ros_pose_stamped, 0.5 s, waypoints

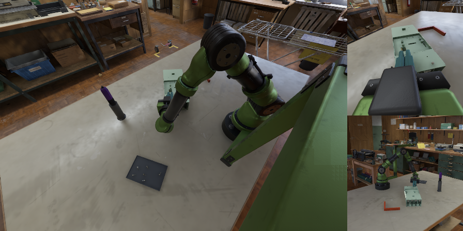R 361 144 94, 63 -75 -21, -75 -66 11, 6. Camera 31 449 536, 41 -41 -81, -71 -71 0
pose: {position: {x: 0.3608, y: 0.1444, z: 0.0940}, orientation: {x: 0.722, y: -0.290, z: 0.555, w: 0.296}}
gripper: {position: 0.0060}

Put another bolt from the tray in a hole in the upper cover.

pose: {position: {x: 0.3613, y: 0.1450, z: 0.0870}, orientation: {x: 0.722, y: -0.289, z: 0.555, w: 0.295}}
gripper: {position: 0.0002}
